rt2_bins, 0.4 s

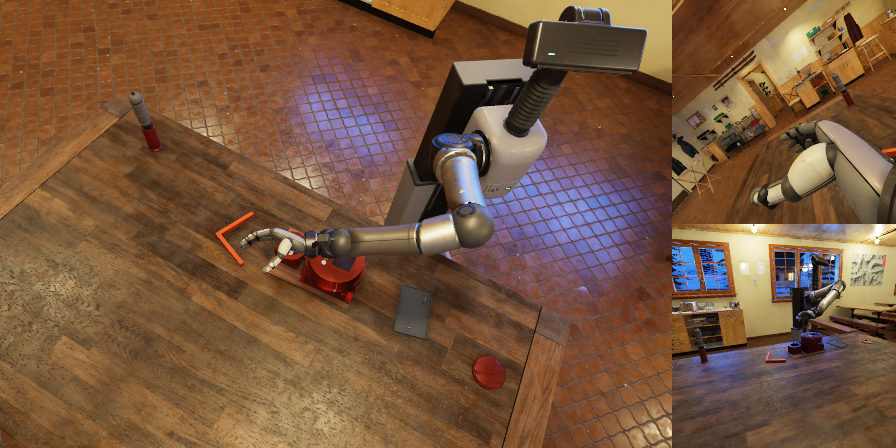R 245 -668 294, 49 -87 -8, -87 -49 -2, 70, tips 12 -2 104, 18 81 105, 3 81 105, -10 81 102. Base. Camera 692 -660 1168, -49 18 -85, 19 98 10

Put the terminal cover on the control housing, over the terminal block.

0 128 127 127 128 128 128 33 128 128 128 128 128 128 128 128 128 128 128 128 129 135 133
